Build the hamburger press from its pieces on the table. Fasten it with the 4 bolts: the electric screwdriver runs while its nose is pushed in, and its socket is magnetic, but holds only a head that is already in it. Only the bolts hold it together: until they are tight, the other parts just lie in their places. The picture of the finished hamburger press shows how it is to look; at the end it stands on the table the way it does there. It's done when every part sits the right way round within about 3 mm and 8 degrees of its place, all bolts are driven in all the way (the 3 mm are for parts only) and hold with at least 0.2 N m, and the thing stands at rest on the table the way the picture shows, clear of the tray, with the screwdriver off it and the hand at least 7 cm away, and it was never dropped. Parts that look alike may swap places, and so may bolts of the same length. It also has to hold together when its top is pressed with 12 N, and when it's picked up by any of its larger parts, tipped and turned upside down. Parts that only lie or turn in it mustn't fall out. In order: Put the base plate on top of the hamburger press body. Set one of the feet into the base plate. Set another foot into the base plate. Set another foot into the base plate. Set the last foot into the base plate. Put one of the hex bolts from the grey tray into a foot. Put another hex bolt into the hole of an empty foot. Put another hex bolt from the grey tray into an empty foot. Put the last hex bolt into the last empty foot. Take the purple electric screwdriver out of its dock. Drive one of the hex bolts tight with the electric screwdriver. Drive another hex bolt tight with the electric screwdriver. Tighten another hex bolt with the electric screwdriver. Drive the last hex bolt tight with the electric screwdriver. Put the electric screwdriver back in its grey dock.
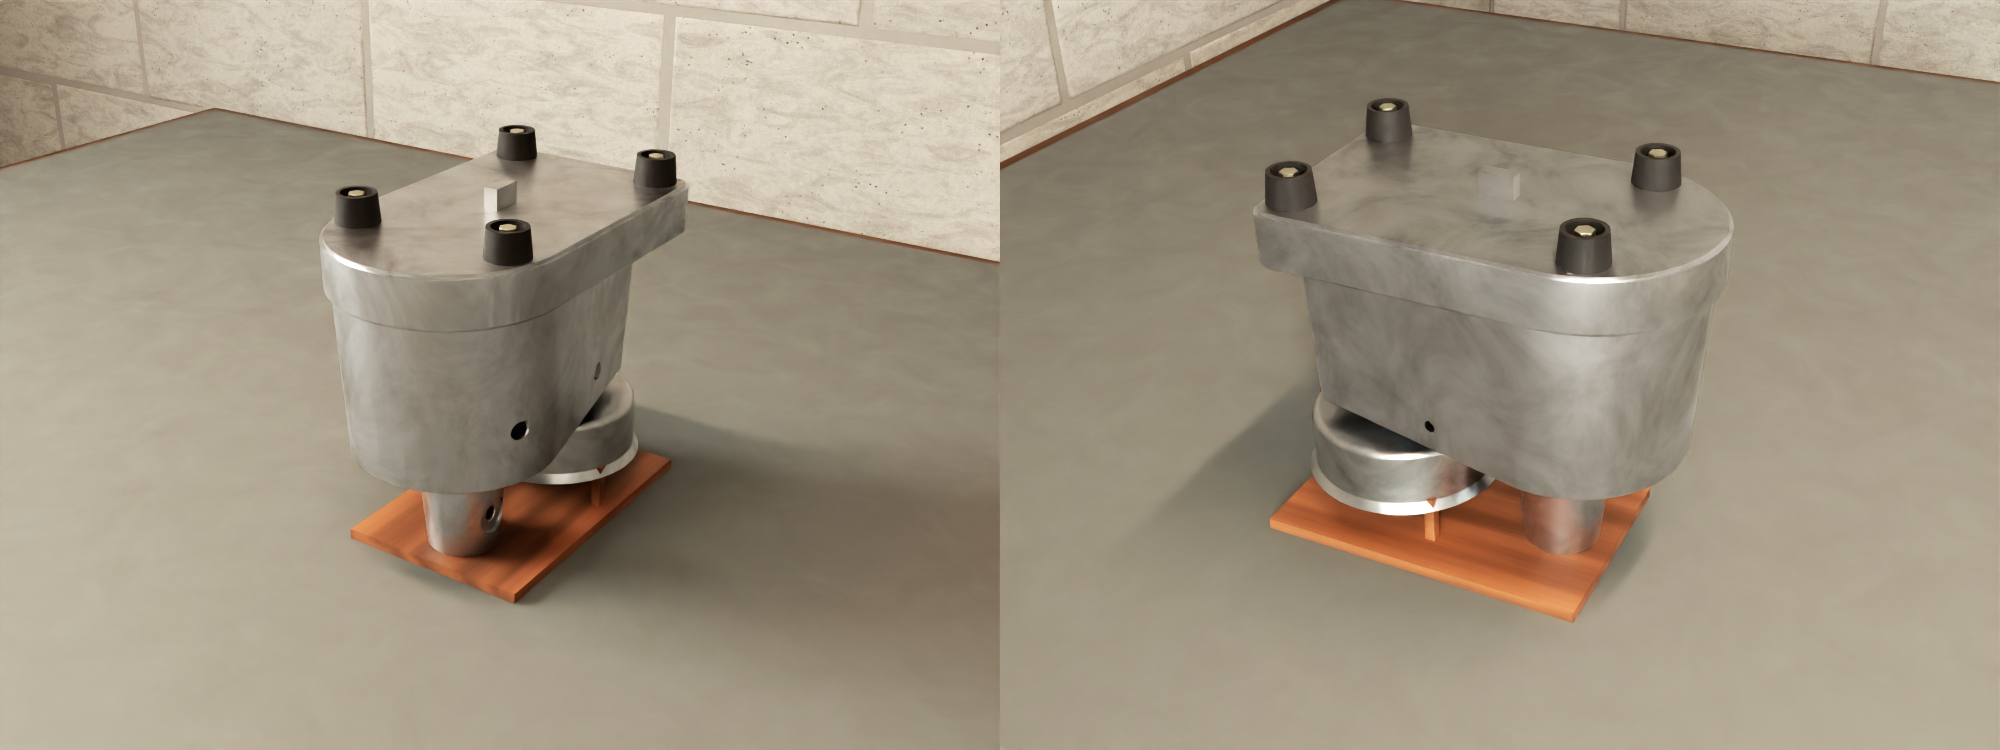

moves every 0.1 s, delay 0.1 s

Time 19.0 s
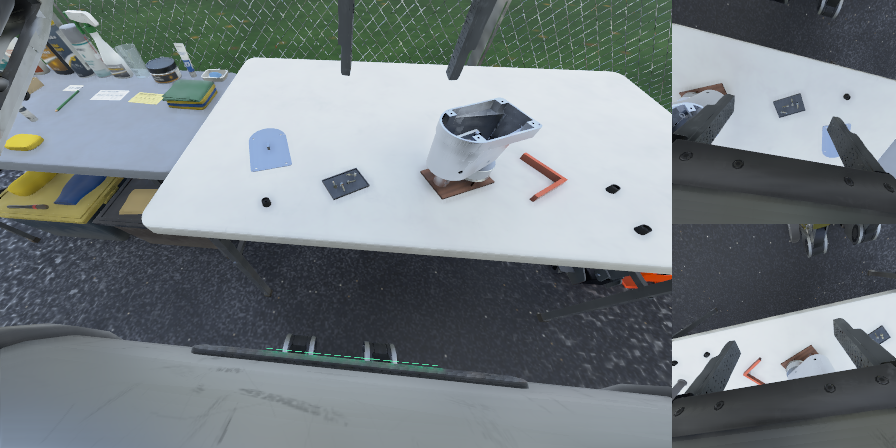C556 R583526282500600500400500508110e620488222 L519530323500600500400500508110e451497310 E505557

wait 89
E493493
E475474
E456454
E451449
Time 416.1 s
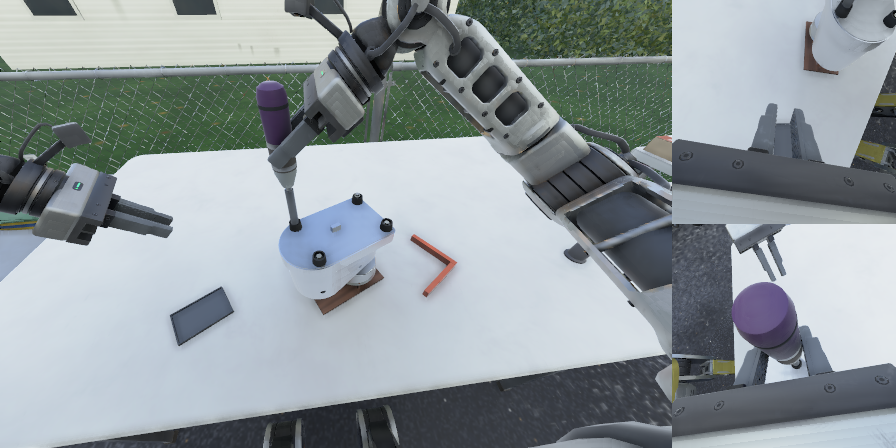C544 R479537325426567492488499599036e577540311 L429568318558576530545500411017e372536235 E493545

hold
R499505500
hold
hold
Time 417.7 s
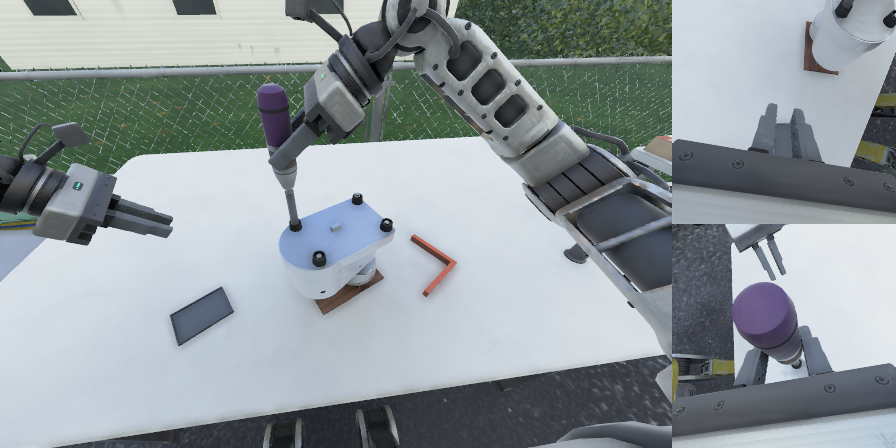C544 R479538325426567492488499599036e577541311 L429568318558576530545500411017e372536235 E493545

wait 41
R499503500
R499501500
R499498500
R500494501
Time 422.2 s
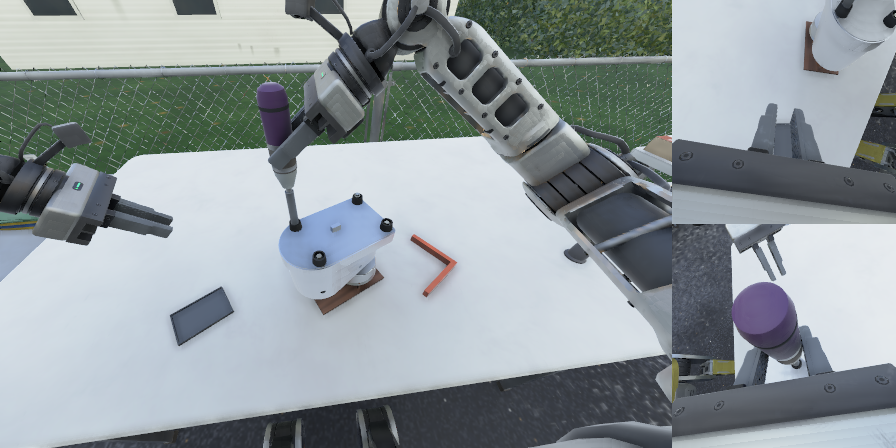C544 R479538325426567491488499599036e577541311 L429568318558576530545500411017e372535235 E493545

R502490505500500496500
R506486510501500492500
R513487518503500486500
R514492524503500482500
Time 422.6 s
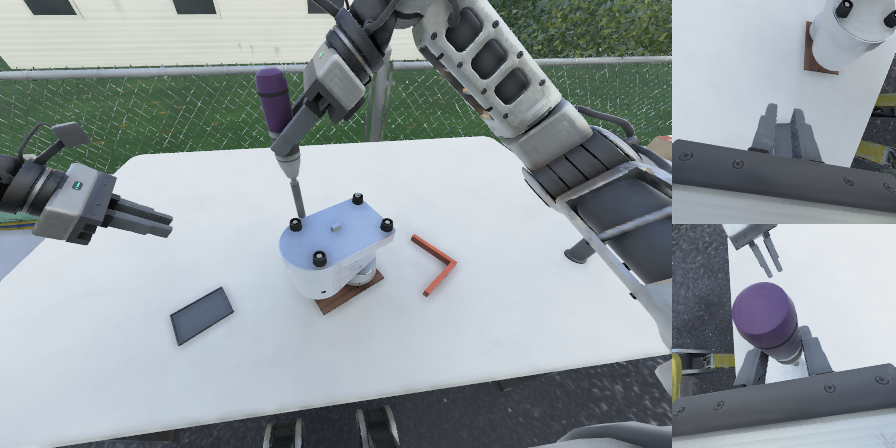C544 R481534328432573491488500599036e575536312 L429568318558576530545500411017e372535235 E493545

R515497527503500480500
R515501526503500482500
R513502520502500486500
R509502513501500491500
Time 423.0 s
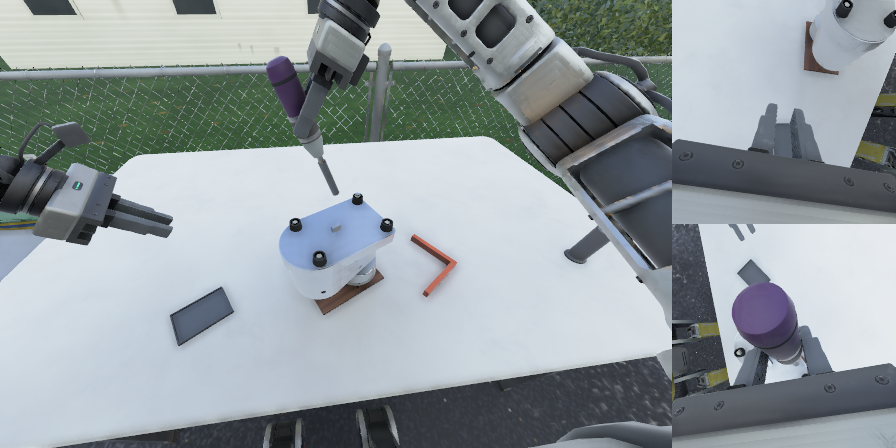C544 R487534339455589494488500599036e567523314 L429568318558576530545500411017e372535235 E493545

R505501507501501495500
hold
R500498500500500500500
hold
hold
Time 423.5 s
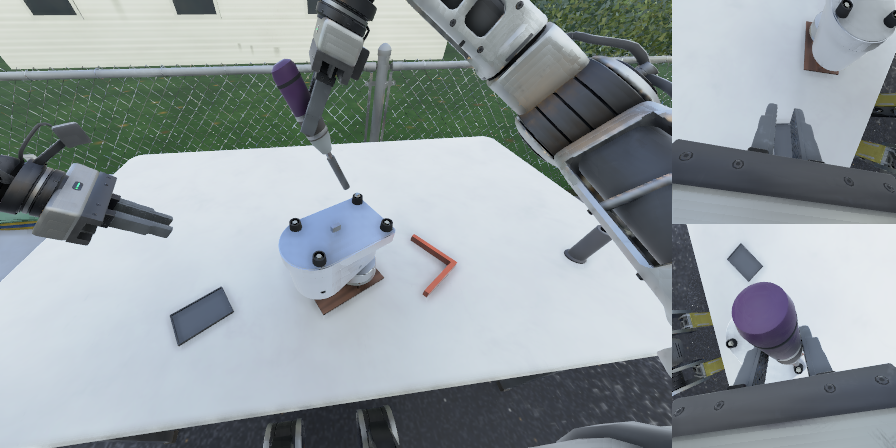C544 R489534342461592495488500599036e565520314 L429568318558576530545500411017e372535235 E493545

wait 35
R501499500
R506503500
R513509502
R513510502
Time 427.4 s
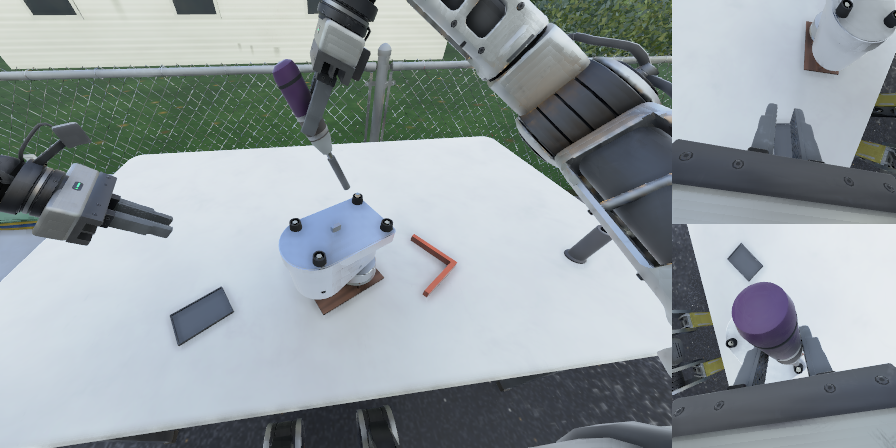C544 R490535342461592495488500599036e566521314 L429568318558576530545500411017e372535235 E493545

R507506501
R502502500
R502501500
R503501500
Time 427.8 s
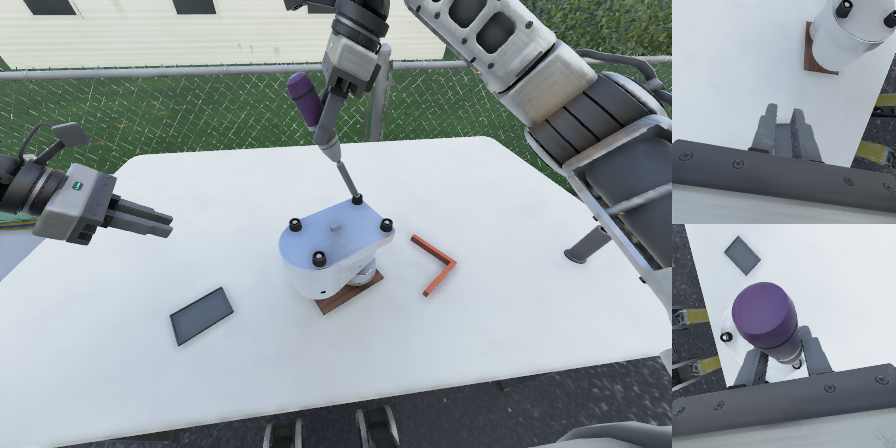C544 R493538342461592495488500599036e569523313 L429568318558576530545500411017e372535235 E493545

R503501500
R502500500
R502499500
R503499500
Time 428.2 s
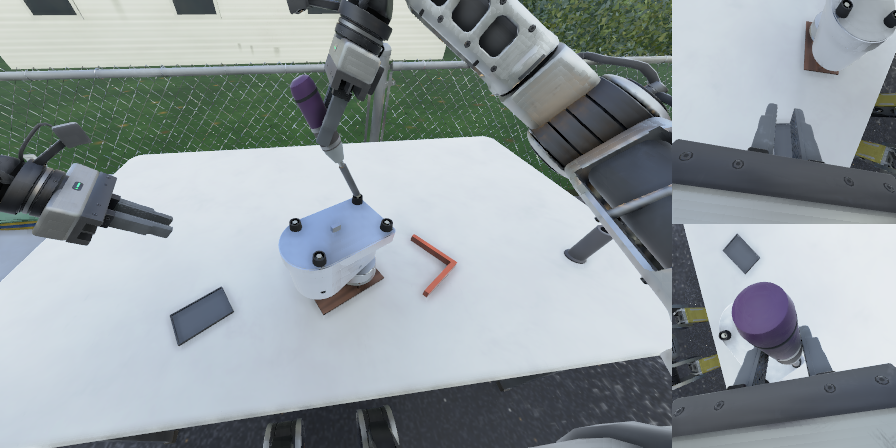C544 R494539342461592495488500599036e570524313 L429568318558576530545500411017e372535235 E493545

R503499500
R503498500
R503498500
R506497500500500504500
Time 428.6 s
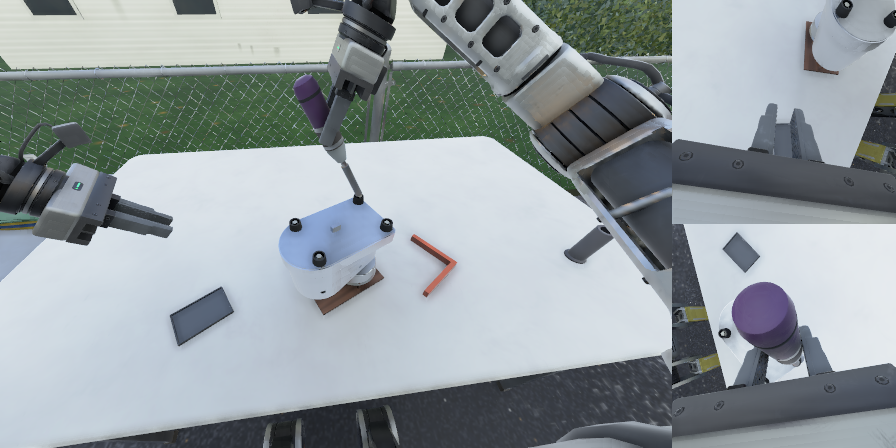C544 R495539343461592495488500599036e571524313 L429568318558576530545500411017e372535235 E493545

R511495501499500509500
R514494502499500511500
R515494502499500512500
R514495502499500512500
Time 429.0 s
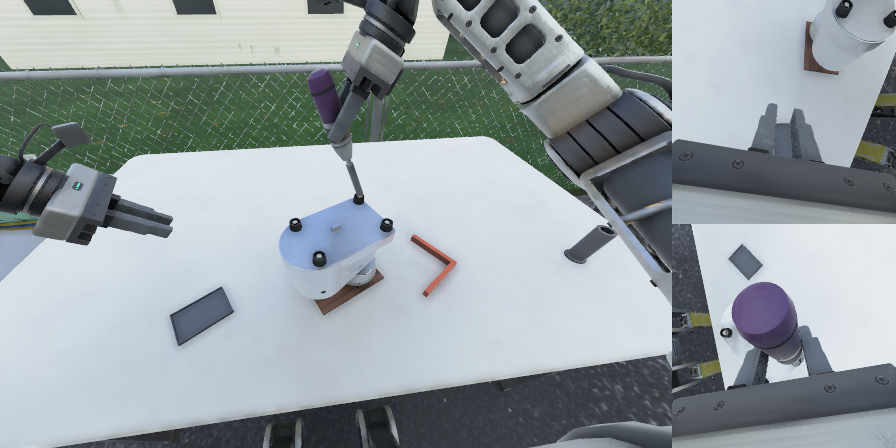C544 R499537343451587494488500599036e577527312 L429568318558576530545500411017e372535235 E493545

R515496502498500512500
R515497502498500512500
R515498501499500512500
R517499501498500513500
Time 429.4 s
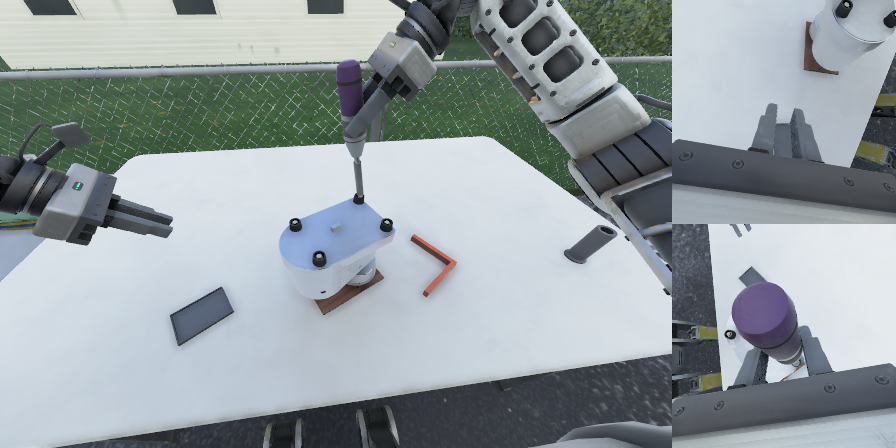C544 R506535344435576493488500599036e587533308 L429568318558576530545500411017e372536235 E493545

R519500502498500515500
R520501502498499516500
R519502502498499516500
R509501501498500508500
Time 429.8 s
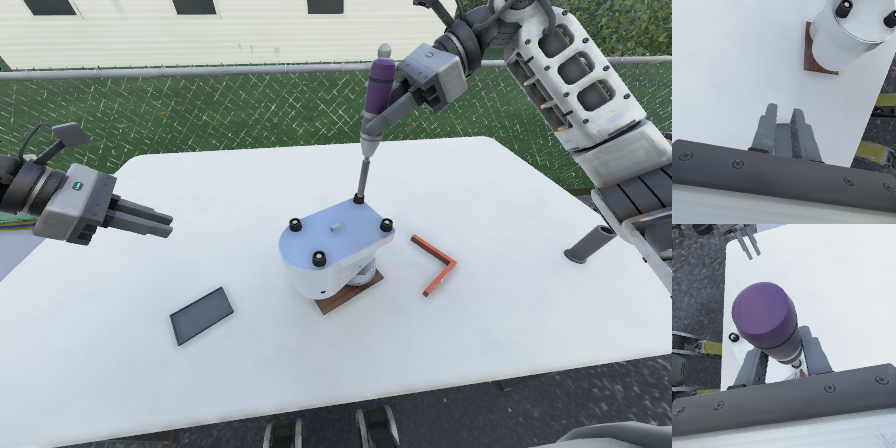C544 R514535345420559491488499599036e596542302 L429568318558576530545500411017e372535235 E493545

R494499499500500495500
R482500497501500488500
R480500497502500487500
R486501498501500491500
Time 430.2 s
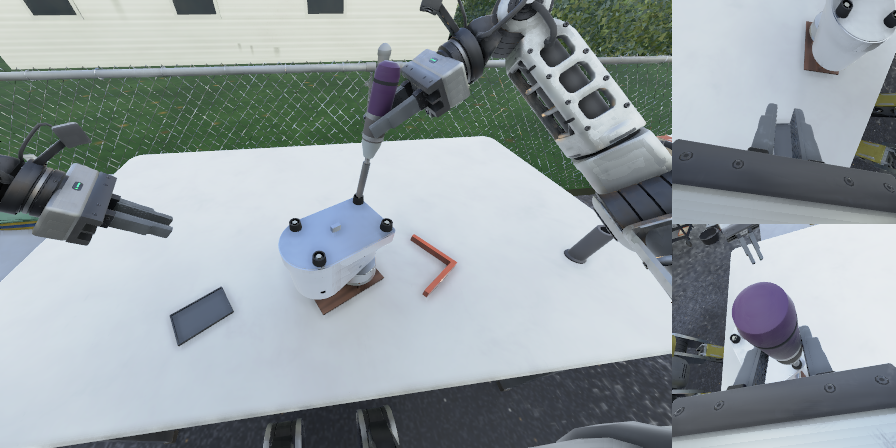C544 R513535345421560491488500599036e595542303 L429568318558576530545500411017e372535235 E493545

R494501500500500496500
R499501500
hold
hold
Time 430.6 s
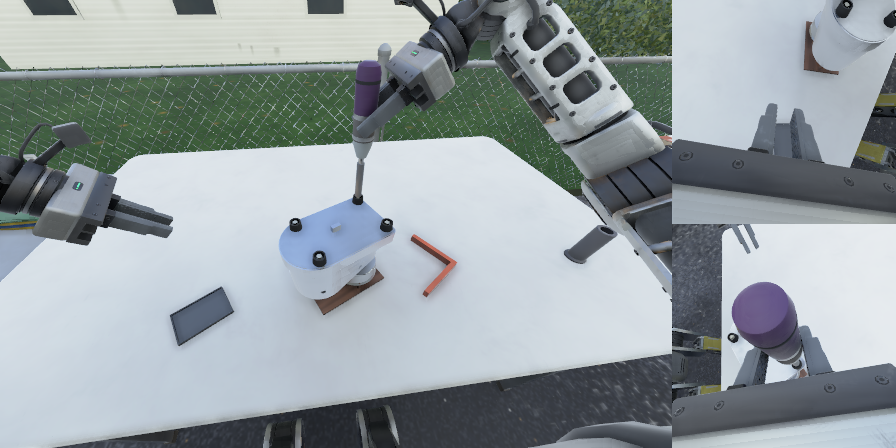C544 R509535344426567491488499599036e591538305 L429568318558576530545500411017e372535235 E493545

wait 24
R500501500
R500502500
R500504500
hold
R500503500
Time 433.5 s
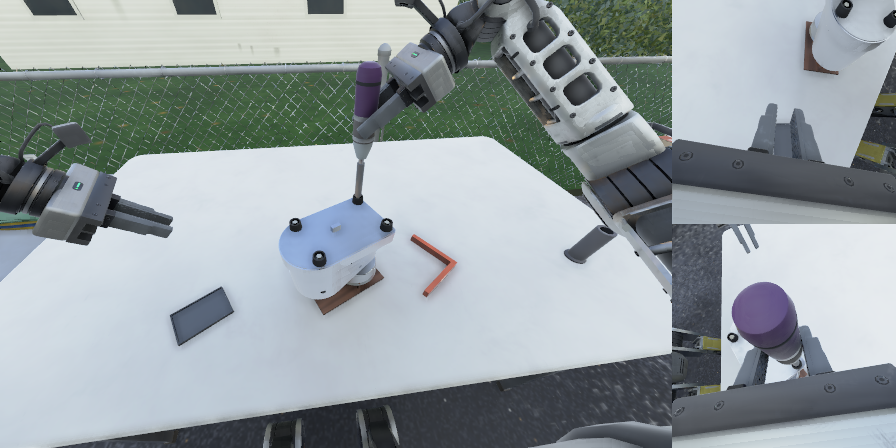C544 R509536344426567491488499599036e592539305 L429568318558576530545500411017e372536235 E493545

R500504500
hold
R499504500
R499504500
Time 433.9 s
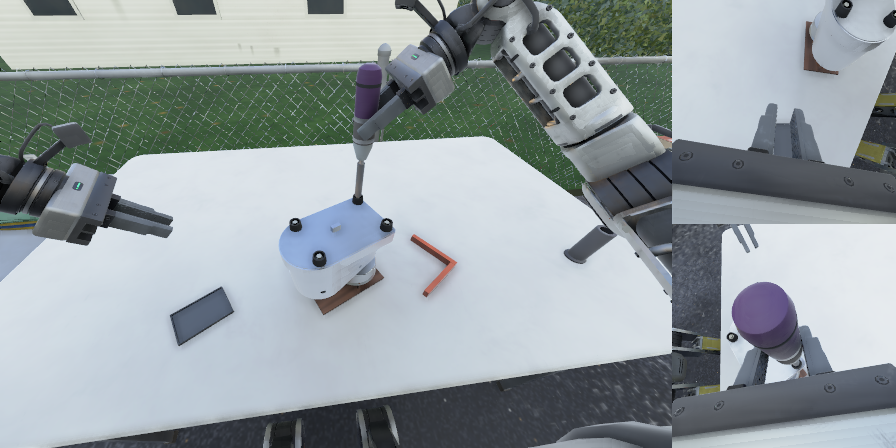C544 R509536344426567492488499599036e592539305 L429568318558576530545500411017e372536235 E493545

hold
R500504500
R500505500
hold
